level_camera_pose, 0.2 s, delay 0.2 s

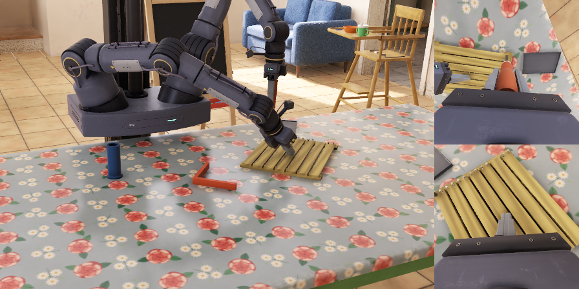R 253 655 1670, 51 76 40, 63 -1 -78, 0. L 204 522 1863, -1 100 0, 31 0 95, 34. Base. Camera 1446, 1 36 93, 100 -2 0
R563664668551576540563499422000 L551630716499600500531500595034 B500500500

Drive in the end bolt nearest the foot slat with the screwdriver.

R563665668550576540563500422000 L551631716500600500531499595000
